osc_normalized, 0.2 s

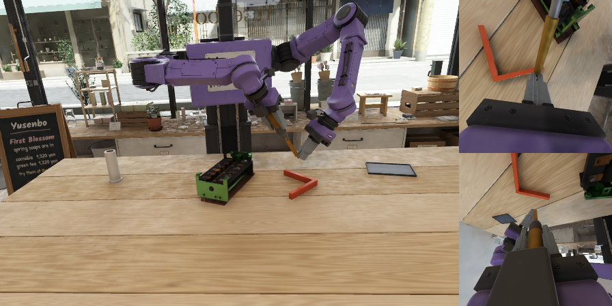R 491 82 207, -25 51 -82, -64 -73 -26, 29. L 449 180 79, -9 -58 -81, -97 -14 21, 2. Base. Camera 1412 -186 475, -93 12 -35, 14 99 -6

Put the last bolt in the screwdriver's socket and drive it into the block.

[0.000, 0.000, 0.000, 0.000, 0.000, 0.000, 1.00, 0.000, 0.000, 0.000, 0.000, 0.000, 0.000, 1.00, 0.000, 0.000, 0.000]
